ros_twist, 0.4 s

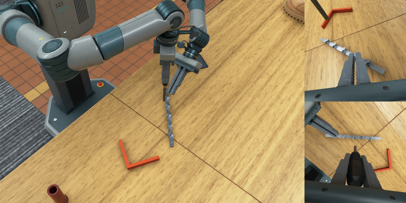R 649 -8 274, 0 -1 -100, 62 -78 1, 28. L 613 95 68, 6 -76 -64, -98 9 -20, 6. Base. Camera 1058 -569 1020, -39 47 -79, 76 65 0

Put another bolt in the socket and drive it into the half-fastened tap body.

right_twist: {linear: {x: -0.034, y: 0.010, z: 0.049}, angular: {x: 0.00, y: 0.00, z: 0.00}}
right_gripper: {position: 0.019}
left_twist: {linear: {x: -0.040, y: 0.144, z: -0.012}, angular: {x: 0.60, y: -0.68, z: -0.88}}
left_gripper: {position: 0.010}
cmd_vel: {linear: {x: 0.000, y: 0.000}, angular: {z: 0.000}}
